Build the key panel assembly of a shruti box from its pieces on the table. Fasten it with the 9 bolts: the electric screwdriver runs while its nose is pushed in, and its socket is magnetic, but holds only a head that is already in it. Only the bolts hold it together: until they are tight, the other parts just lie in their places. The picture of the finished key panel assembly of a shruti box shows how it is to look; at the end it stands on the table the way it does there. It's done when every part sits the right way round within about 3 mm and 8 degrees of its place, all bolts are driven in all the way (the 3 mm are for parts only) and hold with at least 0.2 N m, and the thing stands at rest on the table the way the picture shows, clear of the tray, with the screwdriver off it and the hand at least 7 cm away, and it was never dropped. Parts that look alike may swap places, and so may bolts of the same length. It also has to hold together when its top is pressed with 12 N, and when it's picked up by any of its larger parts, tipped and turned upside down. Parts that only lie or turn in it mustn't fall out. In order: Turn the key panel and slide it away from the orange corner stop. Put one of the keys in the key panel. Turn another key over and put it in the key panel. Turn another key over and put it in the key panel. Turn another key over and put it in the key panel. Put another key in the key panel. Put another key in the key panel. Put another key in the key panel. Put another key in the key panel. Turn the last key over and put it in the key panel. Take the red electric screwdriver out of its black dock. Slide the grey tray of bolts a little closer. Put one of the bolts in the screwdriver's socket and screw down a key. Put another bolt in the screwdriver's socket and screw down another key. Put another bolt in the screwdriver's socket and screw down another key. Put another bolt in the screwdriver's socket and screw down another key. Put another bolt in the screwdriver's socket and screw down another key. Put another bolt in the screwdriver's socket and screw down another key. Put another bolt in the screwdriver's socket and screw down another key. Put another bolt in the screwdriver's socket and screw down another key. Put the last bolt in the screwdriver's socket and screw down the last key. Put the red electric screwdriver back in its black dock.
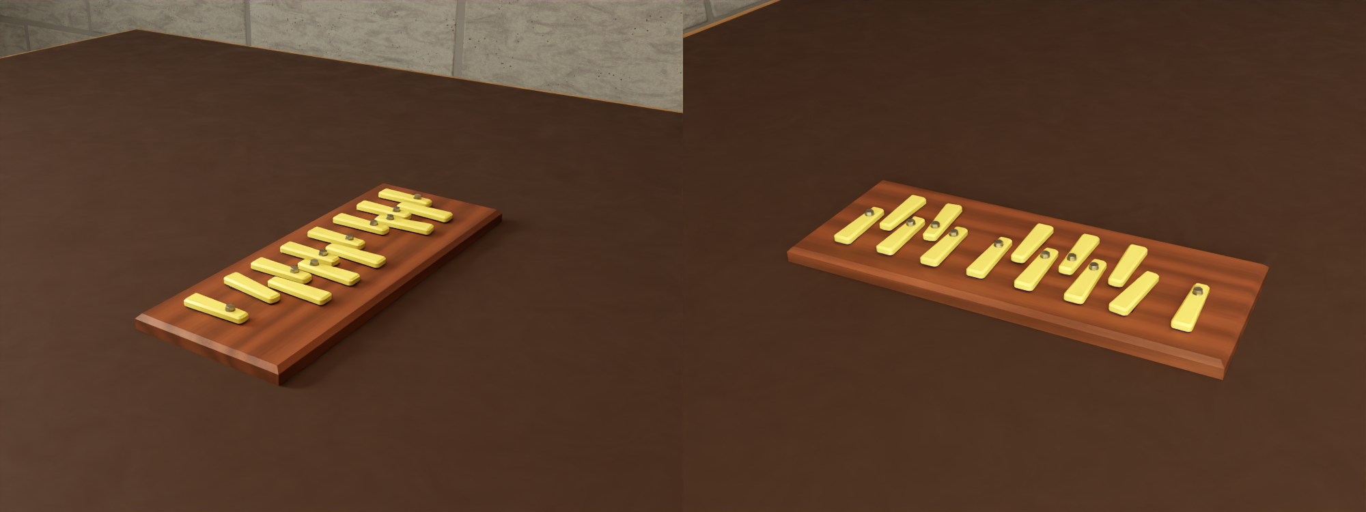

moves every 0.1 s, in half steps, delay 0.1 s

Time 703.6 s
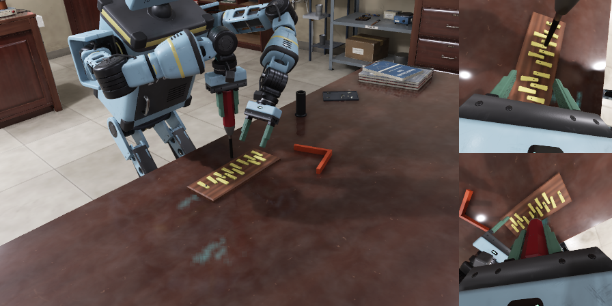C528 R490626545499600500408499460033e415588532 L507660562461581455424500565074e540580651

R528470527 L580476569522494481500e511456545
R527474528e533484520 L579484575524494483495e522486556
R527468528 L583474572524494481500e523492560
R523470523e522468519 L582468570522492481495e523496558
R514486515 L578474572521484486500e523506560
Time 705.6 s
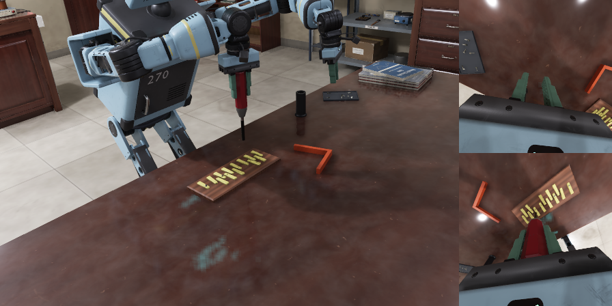C528 R499617554499600500408499460033e426579539 L588640635510599496466499406029e551575706

L547516572501422504500
L538530575502422506495
L529538573499424504500
L522546577499424504496
L518548578499424502500
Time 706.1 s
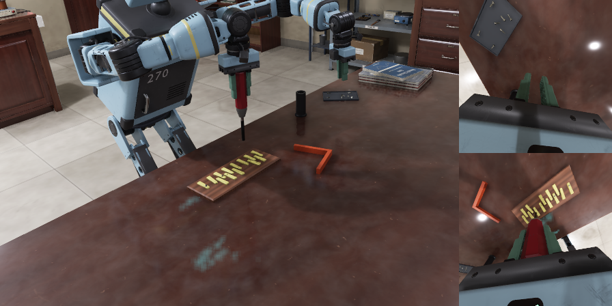C528 R499617554499600500408499460033e426578539 L599647655505600502538500408016e550581714

L518548578497424503496
L518550578497422503500
L519550574497426503497
L516550566497432503500
L513548554496444501500
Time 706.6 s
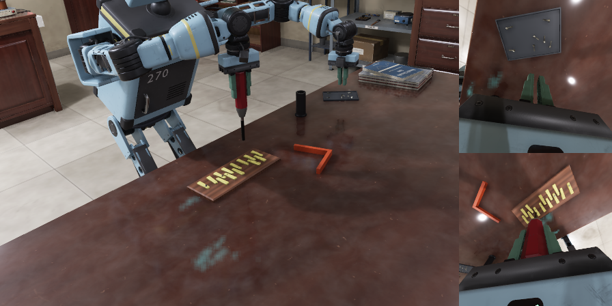C528 R499617554499600500408499460033e426578539 L604661676500600501590500456009e548588725

L510544537498460501500
L504538522500476500500
L500528508500490500500
L499518504
L500508500
